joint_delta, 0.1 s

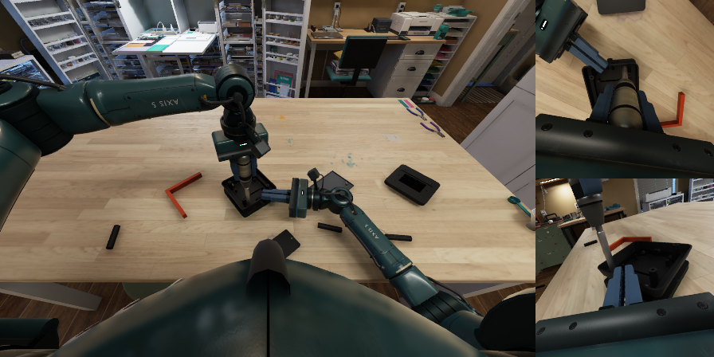R joints 15 20 -29 89 -75 54 -82, 450 5 827, 18 98 -10, 98 -18 0, 4. L joints 92 25 -90 99 -88 91 -85, 436 59 936, -1 0 -100, -34 94 1, 33. Torso joints 355. Base. Head 0 48. Camera 106 0 1281, 67 0 -74, 0 -100 0

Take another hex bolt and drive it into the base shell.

R501503495496492500505503 L492503497501494489494467 B500500500 E500500
